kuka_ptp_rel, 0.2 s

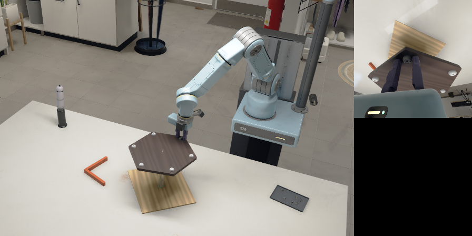R joints 10 40 -29 107 16 47 -52, 489 -251 214, 0 0 -100, 26 97 0, 26. Torso joints 587. Base. Camera 1855 178 1266, -79 -27 -56, -36 93 6

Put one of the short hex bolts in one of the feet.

PTP_REL {A1 -0.45, A2 -0.77, A3 -0.26, A4 -0.14, A5 -1.15, A6 1.24, A7 0.05}
GRIP(11.7)
